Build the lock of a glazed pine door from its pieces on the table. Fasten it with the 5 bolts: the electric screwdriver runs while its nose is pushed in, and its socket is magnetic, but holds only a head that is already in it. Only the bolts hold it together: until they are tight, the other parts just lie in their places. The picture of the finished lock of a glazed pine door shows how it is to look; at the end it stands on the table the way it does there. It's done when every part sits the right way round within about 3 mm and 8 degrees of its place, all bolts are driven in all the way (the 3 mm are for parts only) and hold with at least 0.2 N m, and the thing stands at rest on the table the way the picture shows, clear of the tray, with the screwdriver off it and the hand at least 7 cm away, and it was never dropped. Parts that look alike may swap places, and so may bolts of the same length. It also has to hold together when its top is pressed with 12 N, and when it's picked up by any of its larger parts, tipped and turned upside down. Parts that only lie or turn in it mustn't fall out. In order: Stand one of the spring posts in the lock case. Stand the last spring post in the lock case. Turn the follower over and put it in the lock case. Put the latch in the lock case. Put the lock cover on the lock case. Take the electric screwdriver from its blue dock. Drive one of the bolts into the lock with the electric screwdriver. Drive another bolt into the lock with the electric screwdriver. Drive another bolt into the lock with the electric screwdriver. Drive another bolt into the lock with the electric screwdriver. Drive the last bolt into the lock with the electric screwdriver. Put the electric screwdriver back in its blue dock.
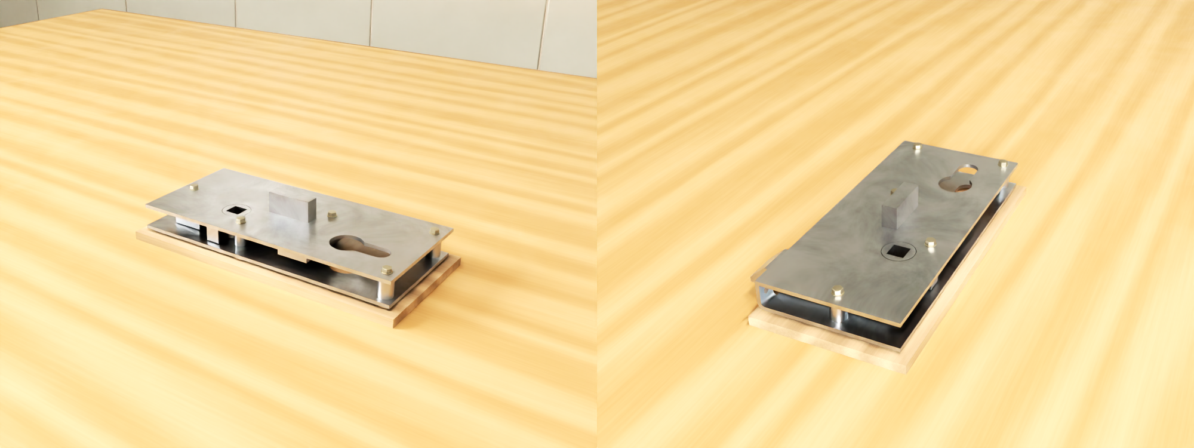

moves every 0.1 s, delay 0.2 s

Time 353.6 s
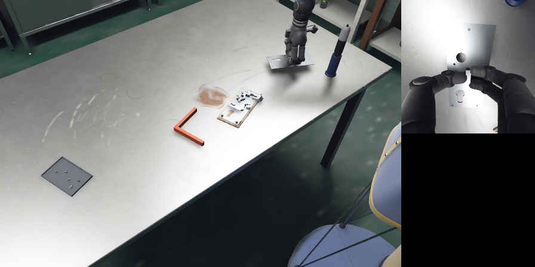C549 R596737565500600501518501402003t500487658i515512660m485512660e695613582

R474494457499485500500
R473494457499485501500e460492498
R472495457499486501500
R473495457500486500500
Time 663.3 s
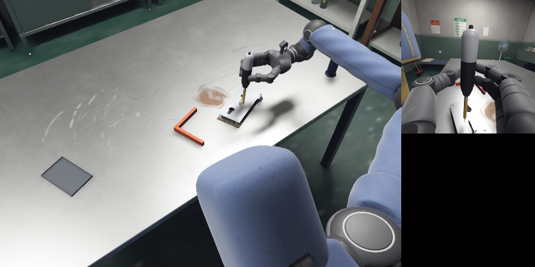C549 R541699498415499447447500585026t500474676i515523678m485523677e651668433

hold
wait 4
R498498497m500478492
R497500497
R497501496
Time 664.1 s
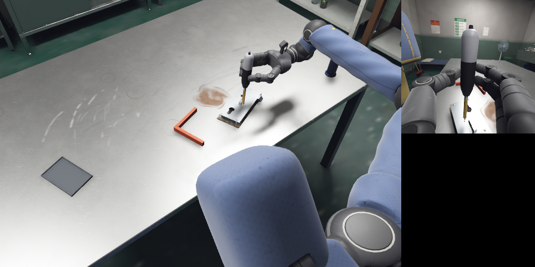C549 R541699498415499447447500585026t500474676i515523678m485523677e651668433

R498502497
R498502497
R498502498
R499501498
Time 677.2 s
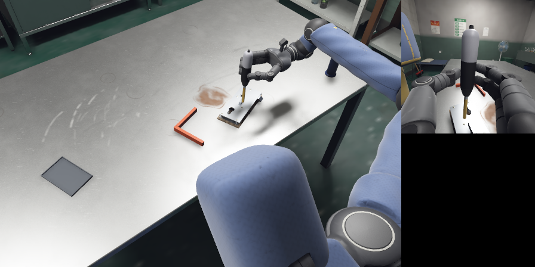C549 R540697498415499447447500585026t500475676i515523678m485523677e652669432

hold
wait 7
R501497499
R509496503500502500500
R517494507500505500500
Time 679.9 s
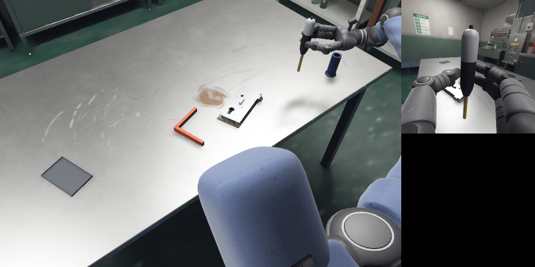C549 R599685530400499492492500600026t500474676i515523678m485523677e670665418

R538489518500510500500
R538489518500510500500
R536489519500510500500
R535489519500510500500
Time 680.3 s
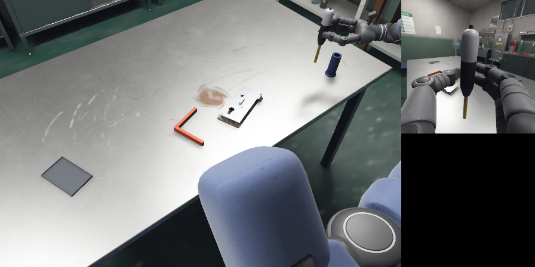C549 R617682540400499507507500600026t500474676i515523678m485523677e672663417

R531491517500509500500m500477491
R527491514501508500500
R523492512500507500500
R518495509500506500500
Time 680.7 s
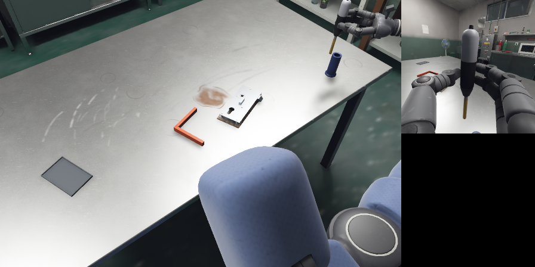C549 R631679548402499519519501598026t500474676i515523678m485523677e671660418

R510502504500504500500
R503506501
R500504499
hold
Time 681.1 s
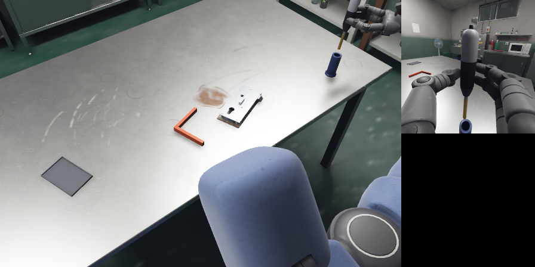C549 R641678554404500528528500596026t500474676i515523678m485523677e670659419

hold
hold
hold
R498498498
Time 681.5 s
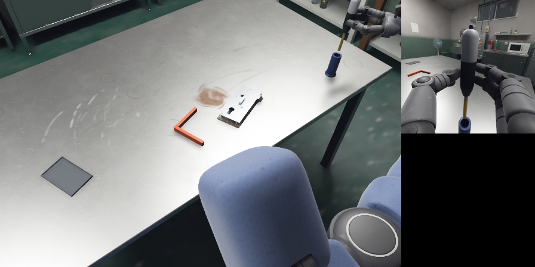C549 R642680554404500528528500596026t500474676i515523678m485523677e669660419

hold
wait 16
R499498497
R499504497501501500500
R500512497502501501500
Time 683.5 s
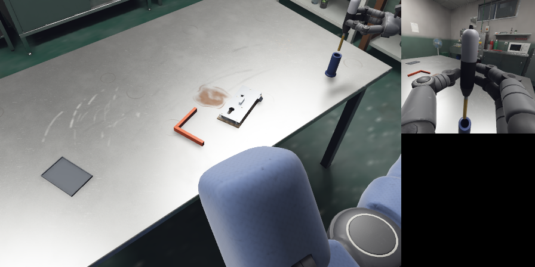C549 R642680554404500528528500596026t500474676i515523678m485523677e669660419

R500521497501500501500
R499526498
R498528498
R498528497
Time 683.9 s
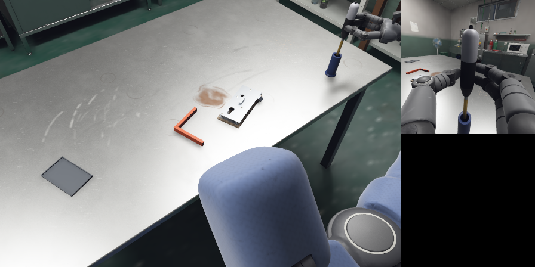C549 R642687554404499529529499596026t500474676i515523678m485523677e668663420

R499525497
R499522497e484513512
R498518498
R498514498i500476490
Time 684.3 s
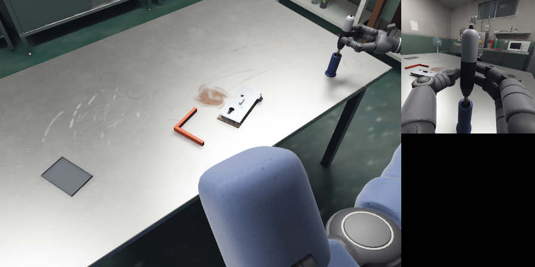C549 R642700554404499528528499596026t500474676i515523678m485523677e665669422

R498507497
R498500497
hold
hold
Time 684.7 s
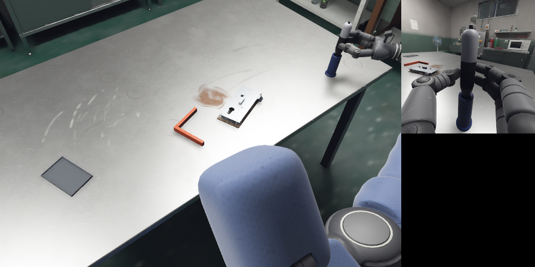C549 R642706554404499528528499596026t500474676i515523677m485523677e662671424

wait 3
R499498497
R499500497
R499501497
R498502497
R498502497
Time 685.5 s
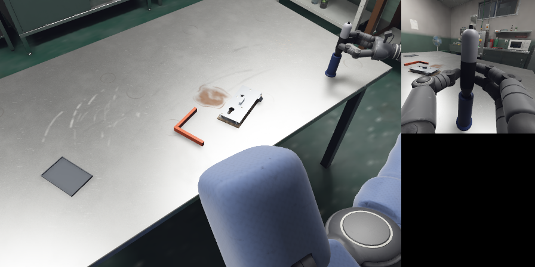C549 R642706554404499528528499596026t500474676i515523677m485523677e662672425

R499501497
R499500498
R499499498
R498499497
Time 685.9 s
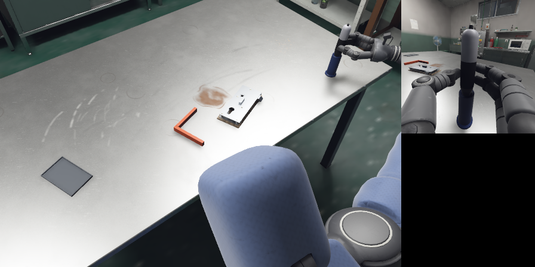C549 R642708554404499528528499596026t500474676i515523677m485523677e662673425

R499499497
hold
Ri500477491
Rt500528488
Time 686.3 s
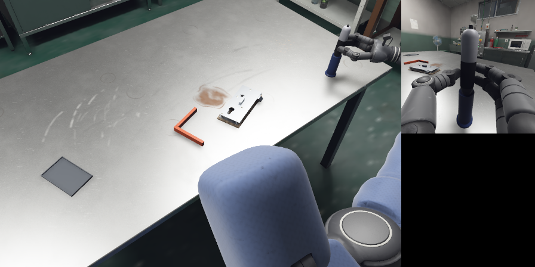C549 R642709554404499528528499596026t500474676i515523677m485523677e661673425

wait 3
R499498497t500514495i500488496m500488496
Rt500500501i500499500m500499500
Rt500499500i500501500m500501500
Rt500498500i500503500m500502500
Rt500497499i500503500m500503500
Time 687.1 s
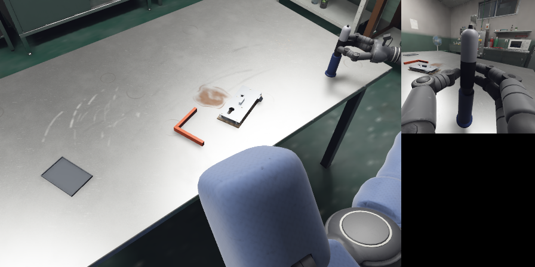C549 R642709554404499528528499596029t500472677i515524678m485524678e661673425

Rt500492500i500509500m500509500
Rt500490500i500511500m500512500
hold
Ri500505500m500505500
hold
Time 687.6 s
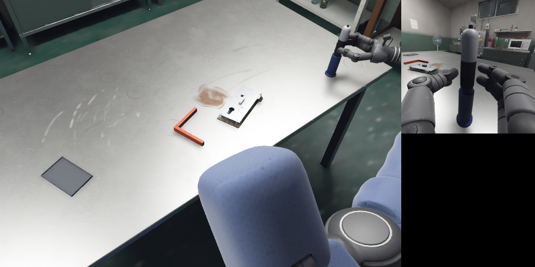C549 R642709554404499528528499596042t500467676i515530678m485530678e661673425

R502497496
R508497494
R516497492
R521497490
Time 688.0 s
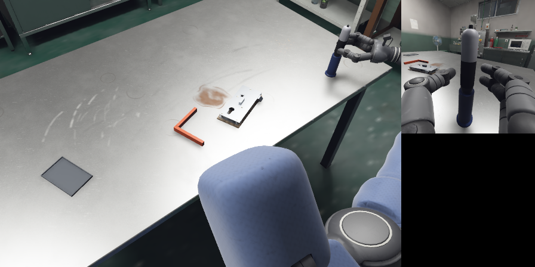C549 R642709554404499528528499596054t500461676i515537678m485537678e661673425

R524493489
R525486489
R522479490
R516473492
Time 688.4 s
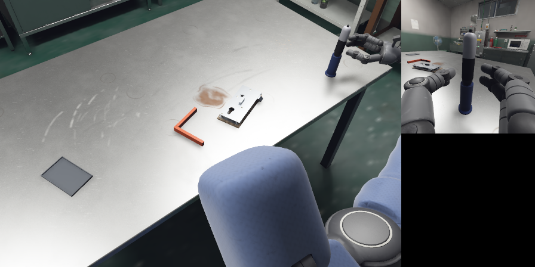C549 R652709551404499528528499596054t500461676i515537678m485537678e663672424

R510471494
R507474495
R506477496
R504481496
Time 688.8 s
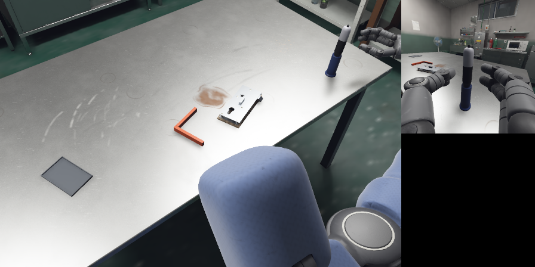C549 R660699548404499528528499596054t500461676i515537678m485537678e667668420

R501486496
R500493497
hold
hold
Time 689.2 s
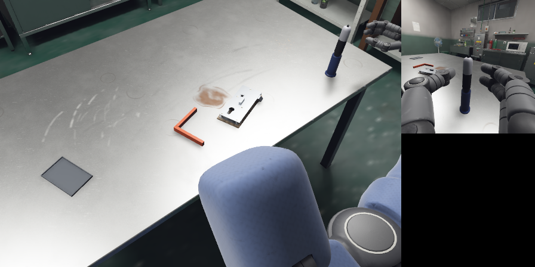C549 R662692548404499528528499596054t500461676i515537678m485537678e670664418

hold
hold
hold
hold
